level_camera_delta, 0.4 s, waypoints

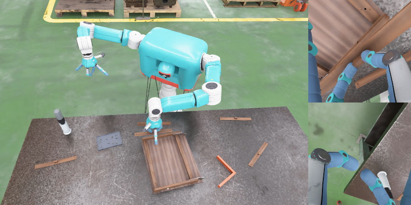R -343 834 938, 0 100 0, -19 0 -98, 9, tips 0 -11 111, 97 0 108, 0 11 111, -96 0 108. L 41 976 625, 1 100 -3, -99 0 -17, 12, tips 0 12 123, 83 0 119, 0 -13 123, -75 0 122. Base. Camera 1105, 3 76 65, 100 -4 0

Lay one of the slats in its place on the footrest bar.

R509498480500494500501t500499500i499500501m500500500r500500500 L523498499500495500488t500487493i501500498m500518490r500500501 B501498516
